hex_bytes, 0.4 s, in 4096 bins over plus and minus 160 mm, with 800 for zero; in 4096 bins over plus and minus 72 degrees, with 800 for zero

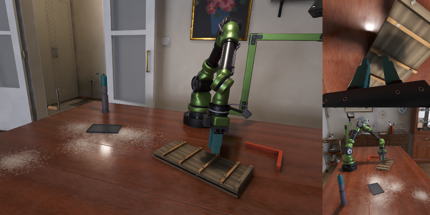R 193 313 615, -1 100 0, -1 0 -100, 30. Camera 371, 1 27 96, 100 -3 0

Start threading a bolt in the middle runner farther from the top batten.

74A7617FA7FA8042E9AE4
